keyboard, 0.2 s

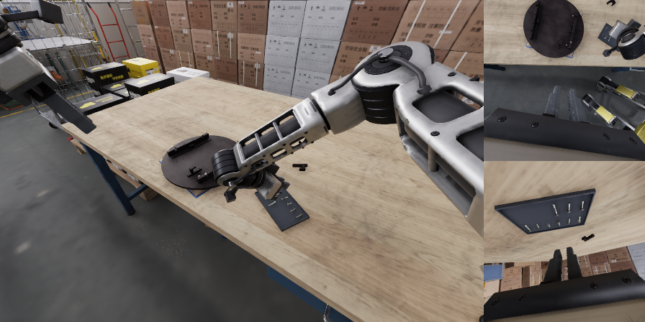R 113 388 367, 68 62 39, -52 3 86, 11. L -278 163 299, 25 94 24, 70 0 -71, 16. Base. Head -13 40. Camera 471, 0 64 77, 100 0 0

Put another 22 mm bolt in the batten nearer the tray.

R> d3 f11 i2 e2
